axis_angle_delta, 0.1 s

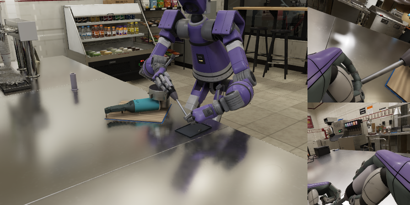R 560 146 173, 13 74 -66, 95 8 29, 29, tips 15 22 124, 24 65 125, 6 66 126, -10 43 55. L 576 251 58, -14 -80 -58, -99 16 2, 0, tips 17 -40 106, 19 -52 108, 7 -45 62, -10 -43 56. Base. Camera 1578 892 572, -72 -60 -34, -63 77 -2

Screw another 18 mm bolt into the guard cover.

right position: -0.1 0.3 -0.3; rotation: -0.68 0.38 -0.63 0.1; gripper: 1.4; thumb: 0.4 3.1 -1.0; index: -0.3 -1.5 -0.5; middle: -0.1 -1.4 -0.6; ring: 0.0 0.0 0.0
left position: 0.0 -0.3 0.3; rotation: -0.59 -0.70 -0.40 0.3; thumb: 0.2 -1.1 -0.6; index: 0.2 1.2 -0.8; middle: 0.0 0.0 0.0; ring: 0.0 0.1 0.0
